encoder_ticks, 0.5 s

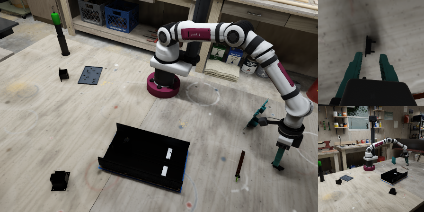R joints -65 61 60 -12 52 -21, 240 539 810, 8 23 -97, 95 -32 1, 29. Camera 760 214 1432, -67 -20 -72, -36 93 8
1303,2748,2732,1909,2638,1813,29

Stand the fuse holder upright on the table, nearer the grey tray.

1301,2790,2704,1914,2623,1820,29
